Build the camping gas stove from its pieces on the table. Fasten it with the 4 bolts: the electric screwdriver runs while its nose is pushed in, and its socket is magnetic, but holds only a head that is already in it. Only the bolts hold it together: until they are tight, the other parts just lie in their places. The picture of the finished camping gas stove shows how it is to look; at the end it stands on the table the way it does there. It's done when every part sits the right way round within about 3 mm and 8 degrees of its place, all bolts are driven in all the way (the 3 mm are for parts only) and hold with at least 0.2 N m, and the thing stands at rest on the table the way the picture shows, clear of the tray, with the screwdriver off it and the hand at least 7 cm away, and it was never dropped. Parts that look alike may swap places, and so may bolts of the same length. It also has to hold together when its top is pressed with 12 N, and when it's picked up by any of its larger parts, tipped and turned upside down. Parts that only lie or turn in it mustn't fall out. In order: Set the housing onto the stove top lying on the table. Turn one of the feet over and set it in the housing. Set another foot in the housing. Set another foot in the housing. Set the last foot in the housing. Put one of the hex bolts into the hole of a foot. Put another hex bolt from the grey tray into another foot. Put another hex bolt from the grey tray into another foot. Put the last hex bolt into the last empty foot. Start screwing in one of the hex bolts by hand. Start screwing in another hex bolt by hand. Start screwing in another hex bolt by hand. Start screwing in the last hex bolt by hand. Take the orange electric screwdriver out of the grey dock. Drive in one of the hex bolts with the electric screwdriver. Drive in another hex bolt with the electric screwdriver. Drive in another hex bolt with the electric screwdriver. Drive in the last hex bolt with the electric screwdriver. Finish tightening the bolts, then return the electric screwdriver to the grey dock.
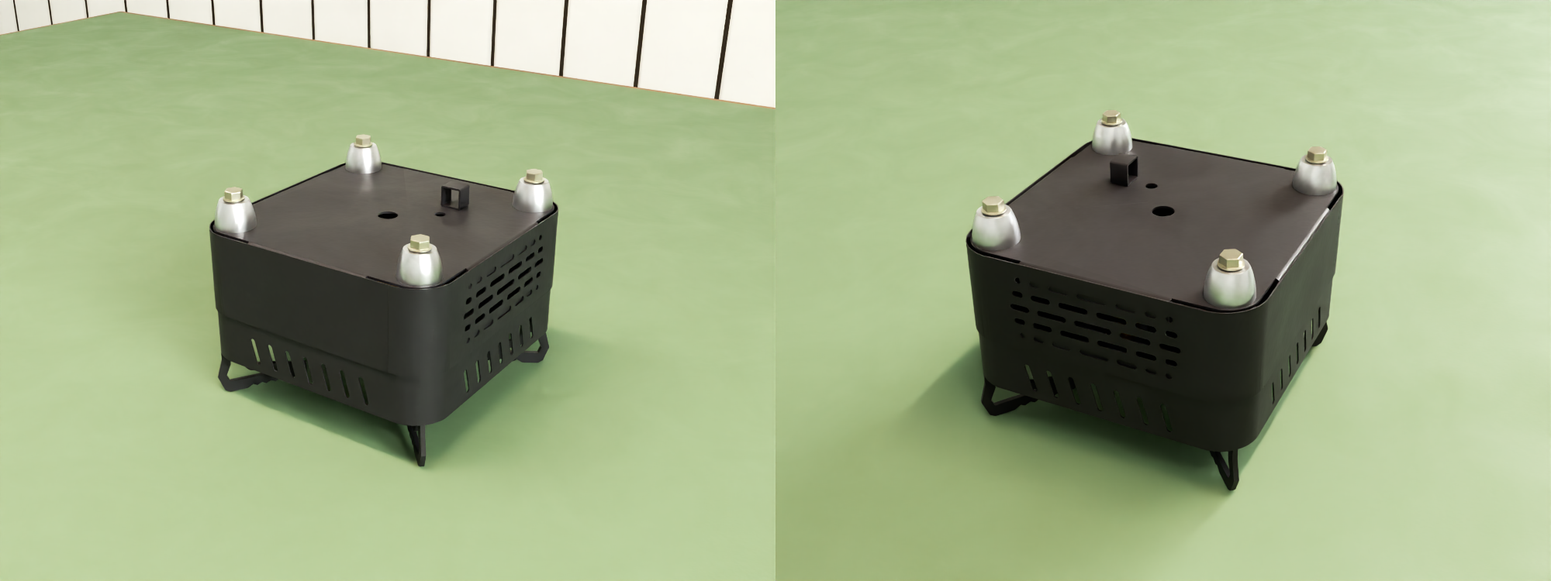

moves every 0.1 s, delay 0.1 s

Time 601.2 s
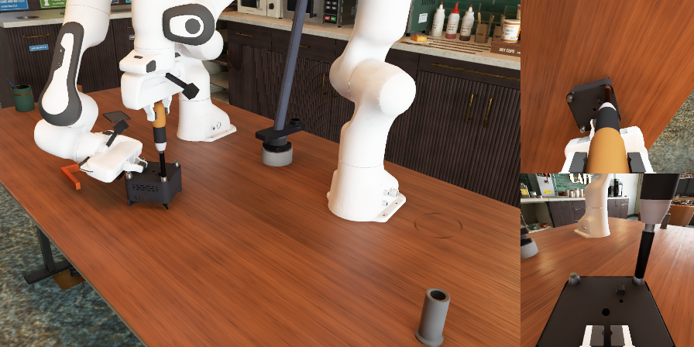C525 R425628529595525484483500401005e401517602 L440588514497600501458500409034e550487520

hold
L500505500
L500501500
L500495500
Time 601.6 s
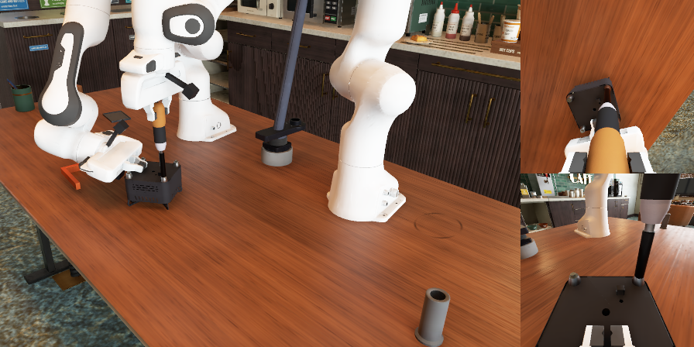C525 R425628529595525484483500401005e401517602 L440588514497600501458500409034e550487520

L500490500
L500482500
L499472500
L488474502
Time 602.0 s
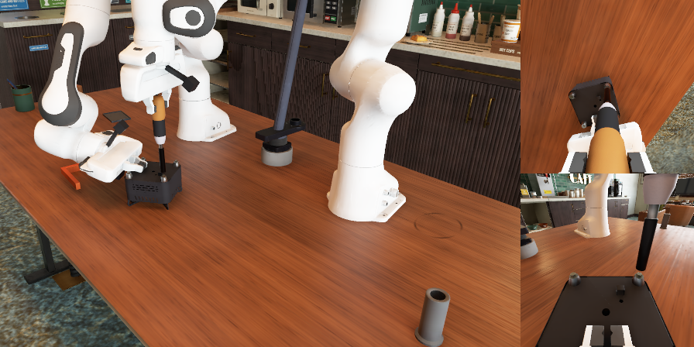C525 R425628529595525484483500401005e401517602 L440581514497600502458500409034e554487522

L473481504
L462490506
R500505501 L457496507
L463500507
